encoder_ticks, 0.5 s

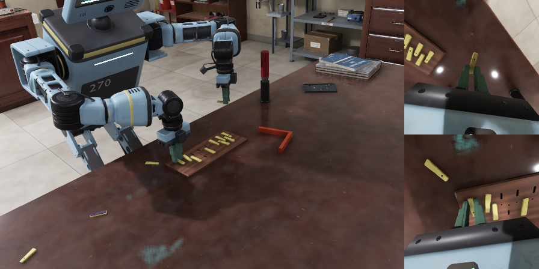R joints 113 14 -95 84 -97 83 68, 528 -29 32, 0 0 -100, -4 100 0, 12. L joints 115 67 -87 120 -93 89 -97, 440 318 102, 0 0 -100, -50 87 0, 12. Torso joints 359. Base. Camera 1441 -691 731, -66 57 -48, 68 72 -8
3331,2212,969,3006,947,2987,2827,12,3352,2806,1061,3409,989,3064,944,12,359,0,0,2048

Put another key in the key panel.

3323,2208,965,3000,941,2980,2825,0,3352,2805,1061,3408,989,3065,943,0,359,0,0,2048
